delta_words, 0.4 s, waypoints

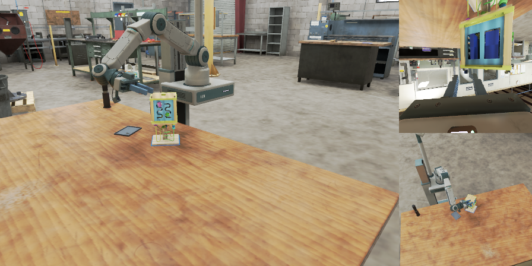R -206 247 1133, 89 23 -40, 40 6 92, 32. Base. Camera 1231, 0 35 94, 100 0 0

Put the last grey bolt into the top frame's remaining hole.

R left 30 down 5 away 26 tipnear 21 ccw 11 tipleft 25 close 1 B500500500
